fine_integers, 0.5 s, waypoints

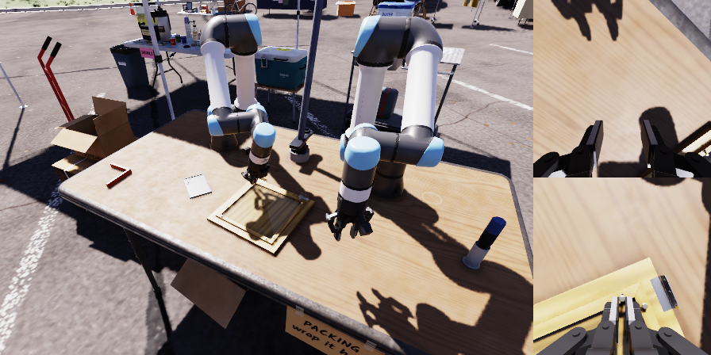R 324 -75 59, -18 -32 -93, -88 48 0, 6. L 532 360 151, 0 0 -100, 63 -78 0, 40. Camera 1122 430 773, -70 -39 -60, -47 88 -3
32415,-7479,5864,14370,-24124,2684,641,53218,36022,15075,-29611,-10462,-8,4000

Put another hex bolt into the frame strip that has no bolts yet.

32325,-7424,5383,14379,-24124,2686,630,53238,36018,15074,-29646,-10337,4,3999
